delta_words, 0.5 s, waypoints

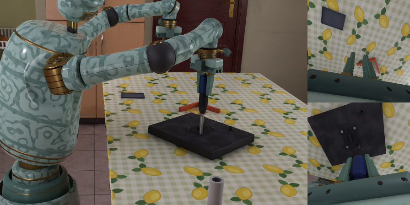R 195 415 1436, 0 100 0, 68 0 -74, 31. L 80 386 1948, 0 100 0, 98 0 18, 20. Base. Camera 617, 1 31 95, 100 -4 0

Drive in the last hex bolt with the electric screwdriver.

R right 0 tipaway 0 close 10 L right 0
